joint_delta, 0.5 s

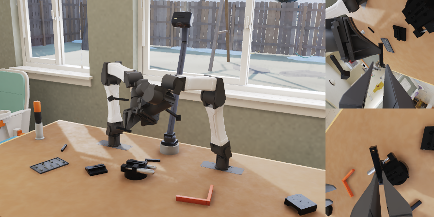R joints 58 -10 103 57 109 -105, 324 -63 222, 52 21 -83, -26 -88 -39, 10. L joints 25 16 66 74 36 -15, 335 26 266, -12 -83 -54, 75 28 -60, 24. Camera 1555 667 728, -87 -40 -28, -42 91 2

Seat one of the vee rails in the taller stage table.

R499555457532471596490 L500308648498645403500
